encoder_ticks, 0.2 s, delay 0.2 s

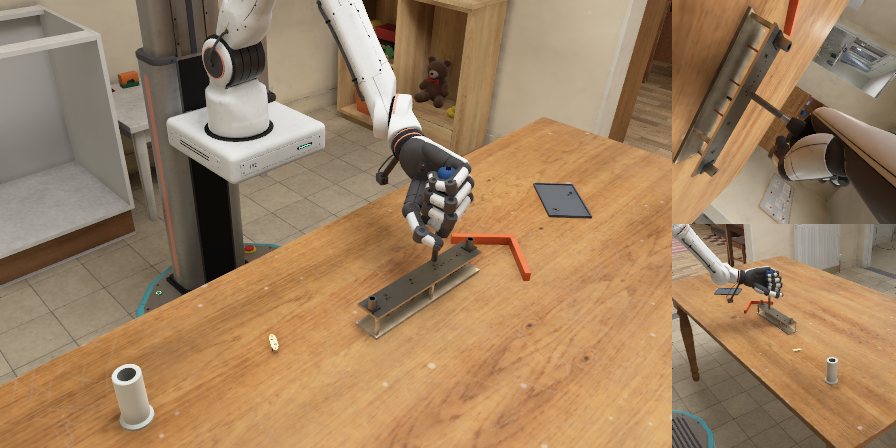R joints -6 27 118 58 -55 -102, 744 -117 168, 43 -88 -19, 87 46 -18, 0, tips 49 92 145, 29 60 90, 8 56 92, -14 51 85, -31 49 80. Torso joints 448. Base. Camera 1228 -779 717, -60 58 -55, 69 73 1
1985,2351,3390,2713,1424,891,0,49,92,145,29,60,90,8,56,92,-14,51,85,-31,49,80,448,0,0,2048

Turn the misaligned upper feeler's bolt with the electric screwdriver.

1930,2387,3324,2985,1320,799,0,49,93,145,30,62,86,7,65,86,-15,61,79,-31,56,73,448,0,0,2048
